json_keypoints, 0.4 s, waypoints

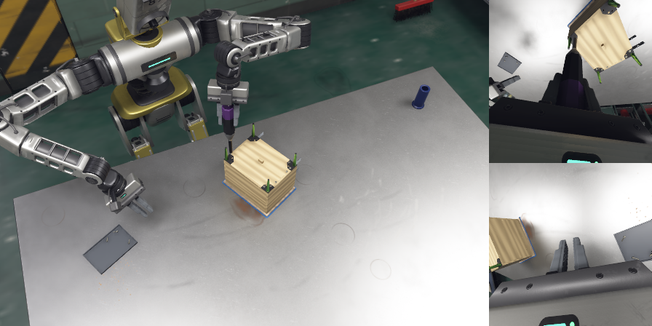R 437 -236 918, 38 37 -85, 5 -92 -39, 12. L 393 83 1093, 24 -18 -95, 62 78 1, 34. Base. Camera 1176 -326 2148, -49 29 -82, 52 85 -1
{"right": {"points": [391.9, -281.1, 1019.4, 436.6, -221.4, 924.0, 438.2, -250.8, 911.8]}, "left": {"points": [363.4, 104.7, 1207.3, 409.3, 103.6, 1093.3, 376.0, 61.6, 1092.9]}, "base": [0.0, 0.0, 0.000]}

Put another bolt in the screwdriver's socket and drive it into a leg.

{"right": {"points": [403.9, -301.5, 989.2, 430.8, -270.8, 875.3, 420.9, -300.5, 869.4]}, "left": {"points": [363.7, 104.7, 1209.6, 406.3, 99.8, 1095.4, 379.2, 65.6, 1095.2]}, "base": [-0.1, 0.0, 0.000]}
